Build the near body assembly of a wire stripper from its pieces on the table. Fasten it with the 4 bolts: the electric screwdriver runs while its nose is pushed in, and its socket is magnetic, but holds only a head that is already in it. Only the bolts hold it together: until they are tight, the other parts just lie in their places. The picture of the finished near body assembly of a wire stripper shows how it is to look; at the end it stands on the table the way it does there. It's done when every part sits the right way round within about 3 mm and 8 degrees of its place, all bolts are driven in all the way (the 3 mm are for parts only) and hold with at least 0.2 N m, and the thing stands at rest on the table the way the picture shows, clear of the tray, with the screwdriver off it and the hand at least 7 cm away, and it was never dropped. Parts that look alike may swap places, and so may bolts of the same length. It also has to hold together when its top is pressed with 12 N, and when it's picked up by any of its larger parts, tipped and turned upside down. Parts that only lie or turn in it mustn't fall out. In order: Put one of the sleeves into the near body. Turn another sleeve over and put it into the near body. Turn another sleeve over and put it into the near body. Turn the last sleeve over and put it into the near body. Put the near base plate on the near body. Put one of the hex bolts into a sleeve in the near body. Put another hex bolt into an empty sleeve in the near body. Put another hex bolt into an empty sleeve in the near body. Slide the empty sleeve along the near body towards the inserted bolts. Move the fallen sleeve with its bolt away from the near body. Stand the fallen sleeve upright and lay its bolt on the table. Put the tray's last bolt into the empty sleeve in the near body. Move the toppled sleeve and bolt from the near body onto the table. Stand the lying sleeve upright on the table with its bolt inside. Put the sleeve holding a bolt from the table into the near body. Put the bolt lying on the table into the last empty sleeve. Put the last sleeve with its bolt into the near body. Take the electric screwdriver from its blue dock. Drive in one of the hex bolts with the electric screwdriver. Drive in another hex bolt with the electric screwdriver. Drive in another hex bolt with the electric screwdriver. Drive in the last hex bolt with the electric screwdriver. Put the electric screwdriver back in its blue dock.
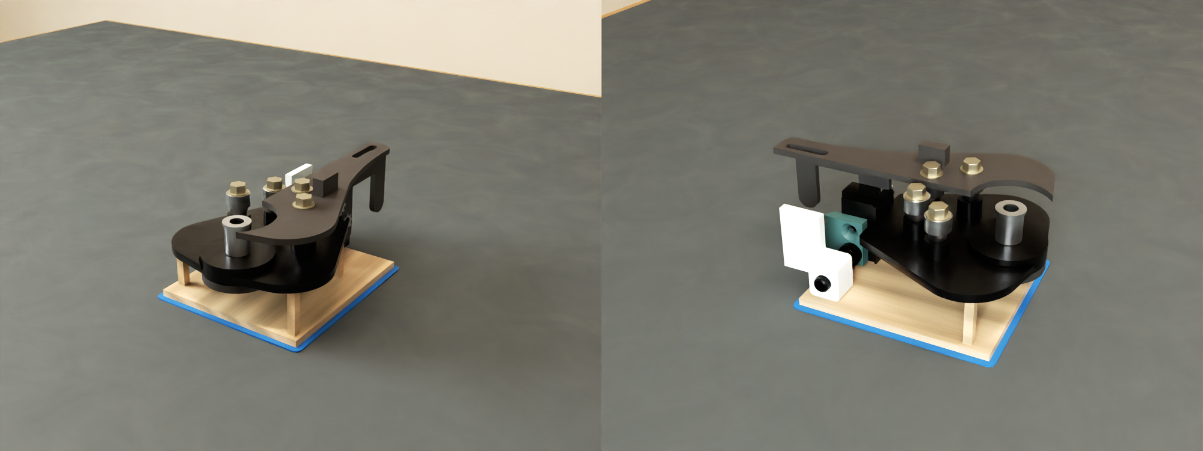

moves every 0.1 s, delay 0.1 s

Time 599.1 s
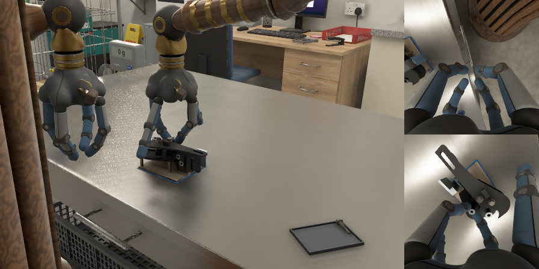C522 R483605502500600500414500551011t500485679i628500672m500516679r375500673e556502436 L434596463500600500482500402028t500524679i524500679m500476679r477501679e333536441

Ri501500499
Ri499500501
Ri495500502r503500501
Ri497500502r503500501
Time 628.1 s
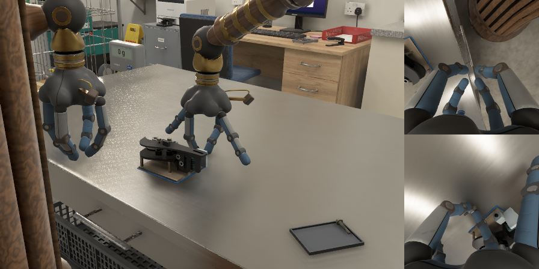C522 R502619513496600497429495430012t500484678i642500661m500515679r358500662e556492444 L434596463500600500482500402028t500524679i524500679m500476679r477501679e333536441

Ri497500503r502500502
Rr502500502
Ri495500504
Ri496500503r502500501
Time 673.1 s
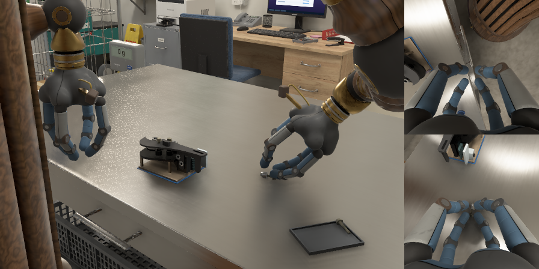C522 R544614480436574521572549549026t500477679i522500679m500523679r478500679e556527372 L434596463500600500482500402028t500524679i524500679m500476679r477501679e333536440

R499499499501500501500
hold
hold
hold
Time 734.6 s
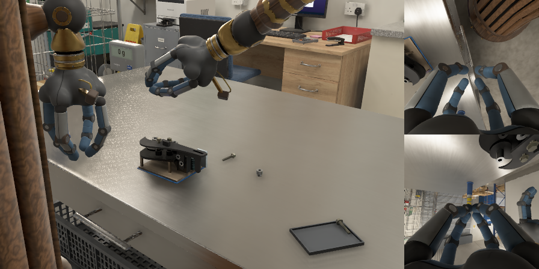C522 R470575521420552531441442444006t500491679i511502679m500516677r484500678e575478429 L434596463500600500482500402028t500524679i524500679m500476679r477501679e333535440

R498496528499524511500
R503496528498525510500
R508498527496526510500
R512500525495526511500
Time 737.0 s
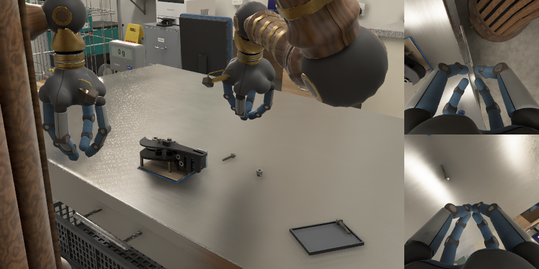C522 R533595519504592539541463584006t500491679i511502679m500516677r484500678e546533389 L434596463500600500482500402028t500524679i524500679m500476679r477501679e333536441

R520495472487509502500e497502503
R518495472488509502500e498501503
R516494474489508502500e498501503
R512494475489507502500
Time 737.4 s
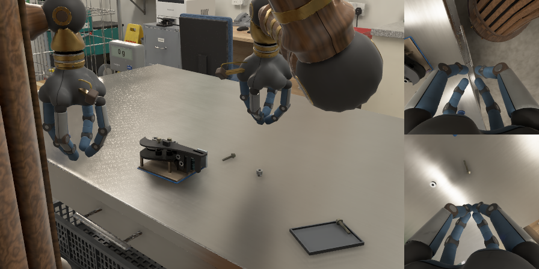C522 R542593507505597522553479582006t500491679i511502679m500516677r484500678e545535388 L434596463500600500482500402028t500524679i524500679m500476679r477501679e333536441

R510494476490506502500e498500504
R509493478491506502500
R507494480492505502500e499500504
R507494482493504501500
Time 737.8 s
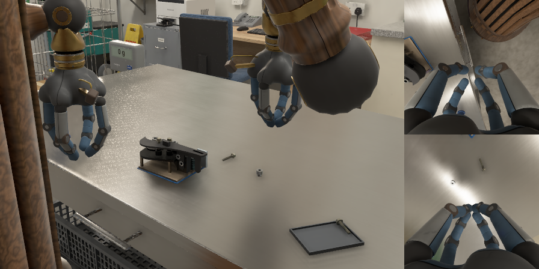C522 R546591497502600509560492579006t500491679i511502679m500516677r484500678e543535387 L434596463500600500482500402028t500524679i524500679m500476679r477501679e333536441

R505494485494503501500e499500504
R503495488495503501500
R501497490496502501500
R501497492497502501500
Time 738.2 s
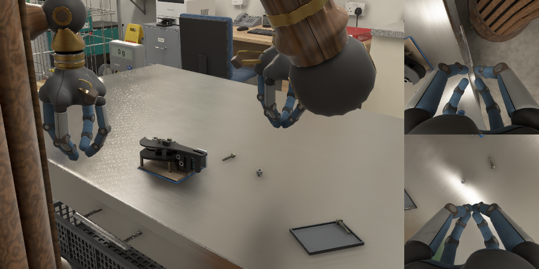C522 R548589492501600502564498577006t500491679i511502679m500516677r484500678e543536387 L434596463500600500482500402028t500524679i524500679m500476679r477501679e333536441

R500497495
R499498497499500500500
hold
hold
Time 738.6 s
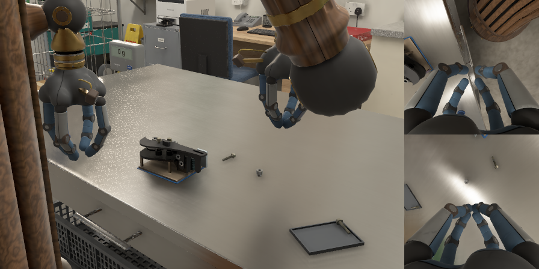C522 R548589490500600500564500577006t500491679i511502679m500516677r484500678e543536387 L434596463500600500482500402028t500524679i524500679m500476679r477501679e333536441

hold
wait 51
R501499495499496501500t500509495i486498492m500491495r510500494
R504500488499489503500t500517489i475498483m500480487r521500486
R506500482499485504500i475498483m500480487r521500487
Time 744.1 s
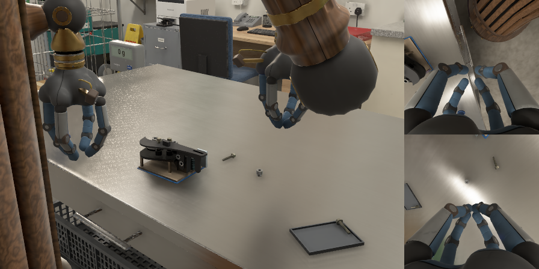C522 R549589489499600499560502580002t500492678i510502679m499514676r487500676e544535386 L434596463500600500482500402028t500524679i524500679m500476679r477501679e333536441

R506500480498484504500t500520486i468497476m501476483r526499482
R506500480498483504500t500517488i472497480m501479486r523499485
R507500480498483504500t500507495i485497490m501488495r513499494
R507499480497483505500t500497501i499497499m502499503r502500502
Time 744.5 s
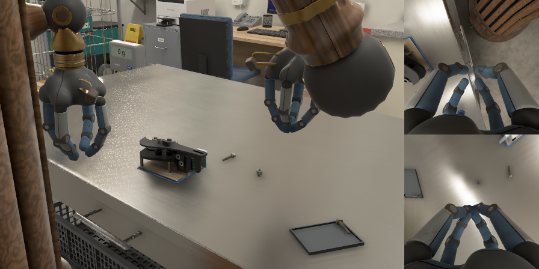C522 R552589481494600496538506592000t500493677i509503678m498511674r488500675e548534380 L434596463500600500482500402028t500524679i524500679m500476679r477501679e333536441

R507498480497483505500t500494501i504497500m502503504r498500503e519488491
R506499481498483505500t500495501i503498500e526482490
R506499481498483505500t500498500i501499500m501501501r500501500e529477490
R506499481497483504500t500498500i501500500m500502500r499500500e530474493
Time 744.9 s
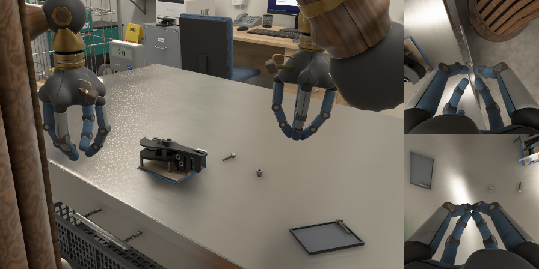C522 R555590472489599490512511599007t500487679i514500679m500513678r486500679e557527375 L434596463500600500482500402028t500524679i524500679m500476679r477501679e333536441

R505499482496483503500t500499500m500501500e530473497
R505499482496483503500t500498500i502500500m500502500r498500500e529472499
R505498482496484503500t500499500i501500500r499500500e528470500
R506499481496484503500t500498500i502500500m500502500r498500500e522474501
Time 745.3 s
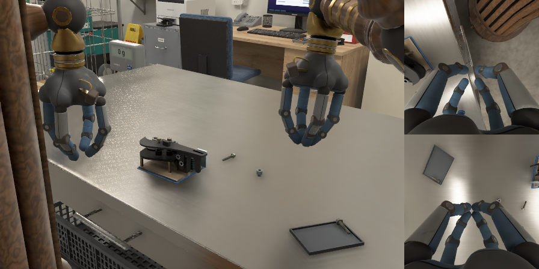C522 R558590464488598481486517597010t500485679i515500679m500515678r485500679e570514373 L434596463500600500482500402028t500524679i524500679m500476679r477501679e333536441

R506499481496483503500t500499500i501500500m500501500r499500500e518477502
R506500480495483503500t500498500i502500500m500502500r498500500e516479502
R505500480495483503500t500499500r499500500e516479503
R504502481496483502500t500498500i502500500r498500500e514481503
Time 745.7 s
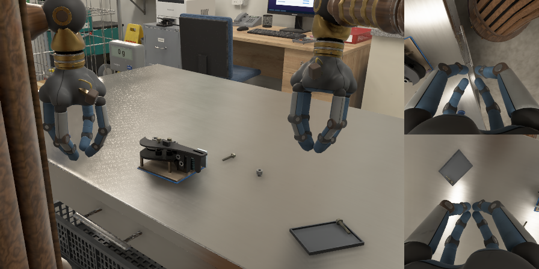C522 R561590455490595472460522589013t500483679i516500679m500516678r484500679e578505373 L434596463500600500482500402028t500524679i524500679m500476679r477501679e333536441

R504503482496483502500t500499500
R503505483495483502500
R504507485495483501500
R503510485495483500500
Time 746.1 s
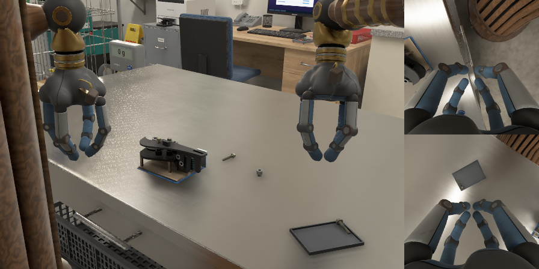C522 R563592448496593464438526574015t500482679i518500679m500517679r482500679e581500374 L434596463500600500482500402028t500524679i524500679m500476679r477501679e333536441

R502512485495483499500
R502513487495483499500
R502514488495484500500
R503516489496486500500
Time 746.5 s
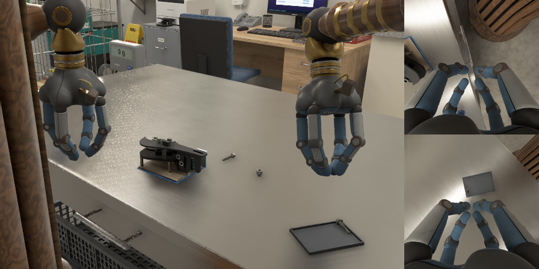C522 R565598442507590457421531553015t500482679i518500679m500517679r482500679e582498377 L434596463500600500482500402028t500524679i524500679m500476679r477501679e333536441

R502518491497488499500
R502519493498492499500
R501519495
R499513498
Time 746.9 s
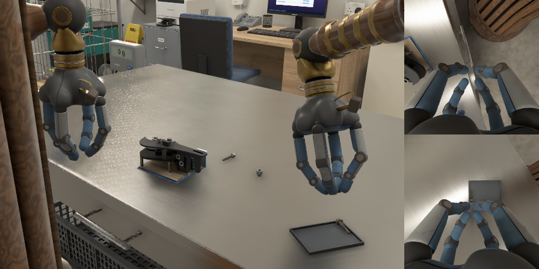C522 R567607438514588454414534539015t500482679i518500679m500517679r482500679e581499380 L434596463500600500482500402028t500524679i524500679m500476679r477501679e333536441

R499505499
R499500499501500500500
hold
hold
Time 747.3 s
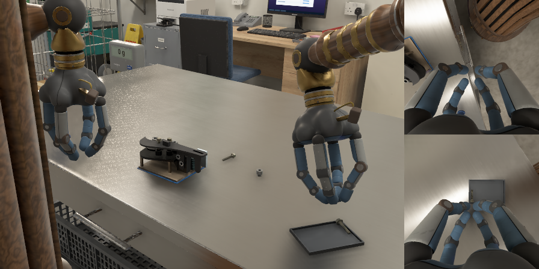C522 R567609438514588455414533539015t500482679i518500679m500517679r482500679e581500379 L434596463500600500482500402028t500524679i524500679m500476679r477501679e333536441

hold
hold
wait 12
R500500496500500502500
R502503491499499504500
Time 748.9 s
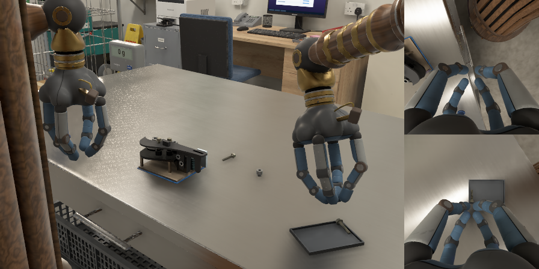C522 R567609437513588455414532539015t500482679i518500679m500517679r482500679e581500379 L434596463500600500482500402028t500524679i524500679m500476679r477501679e333536441

R504505487498498506500
R505505485498498506500
R505504486498498506500
R504503487498498506500
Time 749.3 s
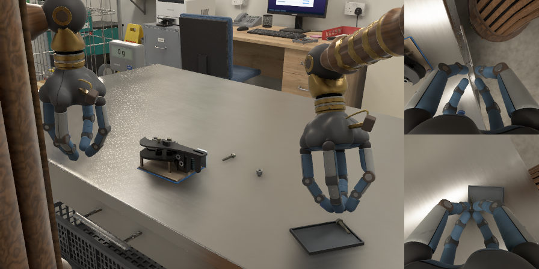C522 R569612432506588452410526536015t500482679i518500679m500517679r482500679e581500375 L434596463500600500482500402028t500524679i524500679m500476679r477501679e333536441

R503504490499499505500
R501505495
R499505498
R499504500
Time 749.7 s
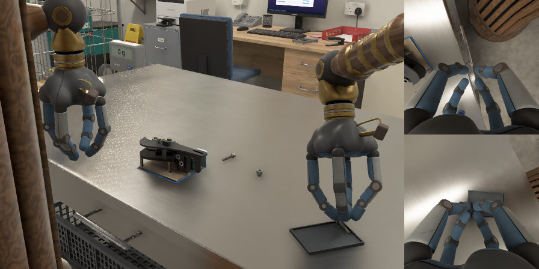C522 R570614429503587451409522535015t500482679i518500679m500517679r482500679e581500374 L434596463500600500482500402028t500524679i524500679m500476679r477501679e333536441

R498503499501498498500e501498504
R495500497502496494500
R494499495503494491500
R494499495503494491500
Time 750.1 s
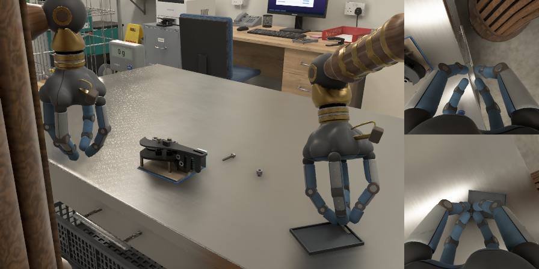C522 R569615428512588454409528530015t500482679i518500679m500517678r482500678e581499374 L434596463500600500482500402028t500524679i524500679m500476679r477501679e333536441

R495499495503494492500
R494499494504494492500m499501501
R494499494504494492500
R495499494504493492500r500501501
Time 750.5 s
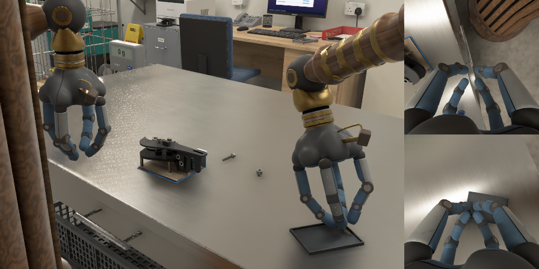C522 R568615427527588461410537524016t500482679i518500679m500518679r482500678e582498372 L434596463500600500482500402028t500524679i524500679m500476679r477501679e333536441

R495500494504493492500
R495500494505494492500
R495499494505494492500
R496499494505494492500m500499499
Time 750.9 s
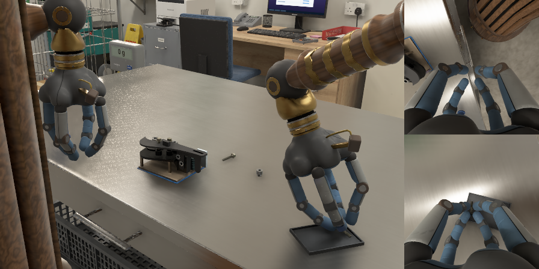C522 R567615425540587471413546518016t500482679i518500679m500518679r482500679e582497370 L434596463500600500482500402028t500524679i524500679m500476679r477501679e333536441

R497500493505494492500
R496501493505494493500
R497500495504495495500r501500499
R498499497m500501500
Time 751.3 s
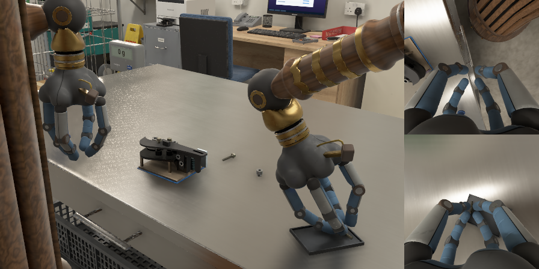C522 R566615423551584481417554515015t500482679i518500679m500517678r482500679e582497368 L434596463500600500482500402028t500524679i524500679m500476679r477501679e333536441

hold
R499497500
R499494500m500500501
R499492499t500499500i501500500m500501500r499500500
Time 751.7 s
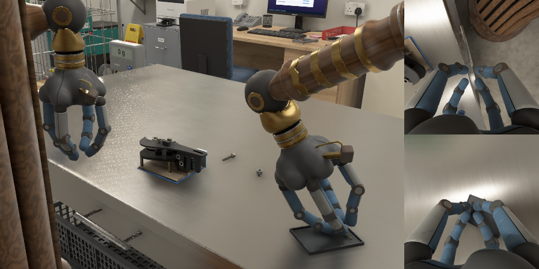C522 R566614423551584482417554514016t500482679i518500679m500518679r483500679e583496368 L434596463500600500482500402028t500524679i524500679m500476679r477501679e333536441

R500494500496500501500t500498500i502500500r498500500
R501497503489500503500t500499500i501500500r499500500
R501499505485500505500t500497500i503500500m500503500r497500500
R500499506483500505500t500499500i501500500m500501500r499500500
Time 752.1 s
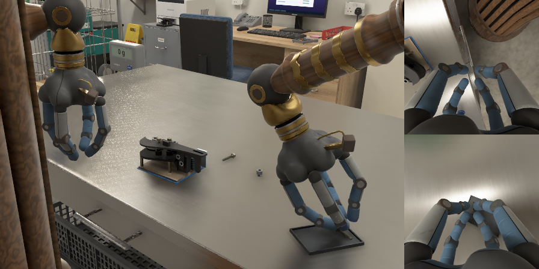C522 R566613423548583470415552507019t500480679i519500679m500519678r481500679e583496375 L434596463500600500482500402028t500524679i524500679m500476679r477501679e333536441

R500498505483500505500t500496500i504500500m500504500r496500500
R500498505484500505500
R500498503489500504500
R499499500495500502500
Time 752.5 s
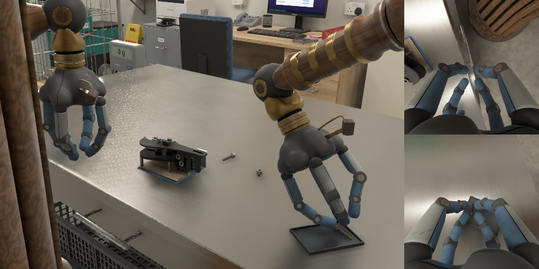C522 R567613425542577452411546495026t500477679i523500679m500523678r478500679e581498386 L434596463500600500482500402028t500524679i524500679m500476679r477501679e333536441

hold
Rr499500500
hold
R499499500
hold
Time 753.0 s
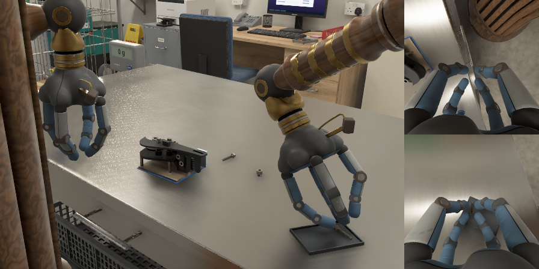C522 R567613425542577452411546495027t500476679i523500679m500523679r477500679e581498387 L434596463500600500482500402028t500524679i524500679m500476679r477501679e333536441

hold
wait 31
R499501499500503500500
R499505500500509500500
R499506500500510500500
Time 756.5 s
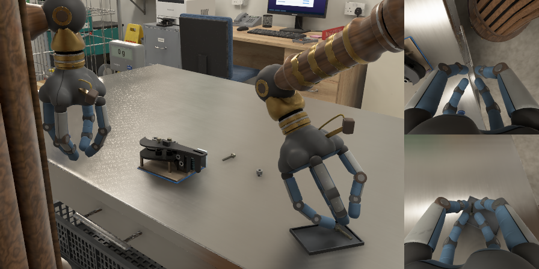C522 R566614425539577449411546501027t500476679i523500679m500523679r477500679e580499386 L434596463500600500482500402028t500524679i524500679m500476679r477501679e333536441

R500504499500506500500
R499503499t500505500i495500500m500496500r504500500
R499502499
R500502499t500505500m500496500r505500500
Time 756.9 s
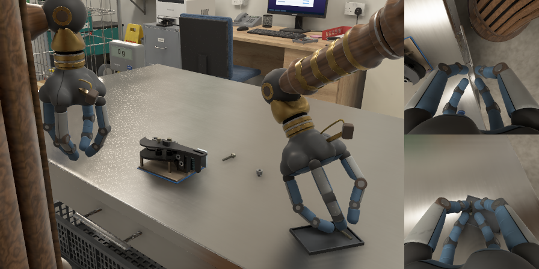C522 R567616425536577447411545505021t500480679i520500679m500521679r479500679e579501386 L434596463500600500482500402028t500524679i524500679m500476679r477501679e333536441

R500502499t500505500i495500500m500495500r505500500
Rt500505500i495500500m500495500r505500500
R499500500t500505500i495500500m499501500r499501500
Rt500505500i494500500
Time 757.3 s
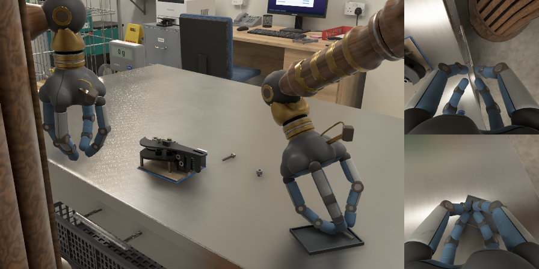C522 R567617425536577447411545505012t500486679i515500679m501518679r483499679e579502386 L434596463500600500482500402028t500524679i524500679m500476679r477501679e333536441

Rt500505500i495500500
Rt500505500i494500500
Rt500506499i493500499
Rt500502498i495499497m499498499r503501499
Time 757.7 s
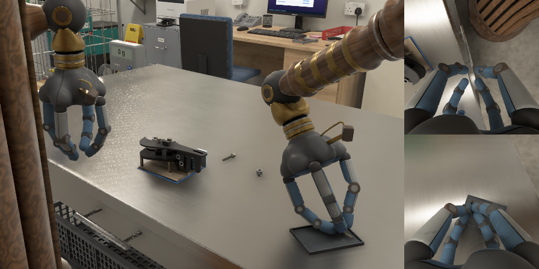C522 R567617425536577447411545505009t500490680i512501681m501519678r481499678e579502386 L434596463500600500482500402028t500524679i524500679m500476679r477501679e333536441

Rt500502498i495499496m499497499
R499499499t500504498i494498496m499495499r505501499
R499497499
R499495499
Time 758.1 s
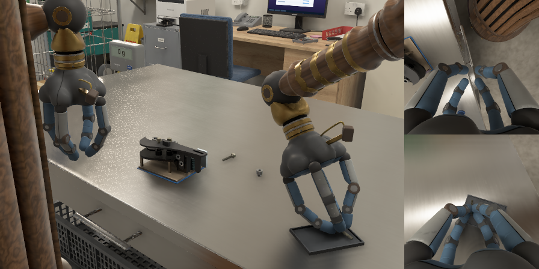C522 R567616425536577447411545505007t500491679i511502680m501518679r483499679e579501386 L434596463500600500482500402028t500524679i524500679m500476679r477501679e333536441

R499493499t500503498
R499492499
R499492499
R499491499
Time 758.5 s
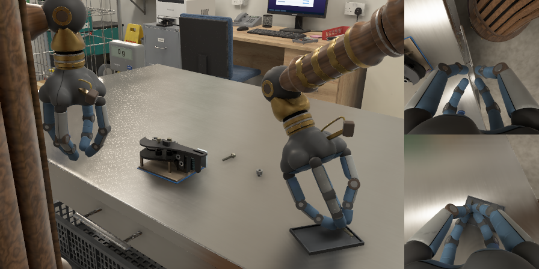C522 R567614425536577447411545505006t500491679i511502680m501517679r483499679e580500386 L434596463500600500482500402028t500524679i524500679m500476679r477501679e333536441

R499490499
R499492499
hold
hold
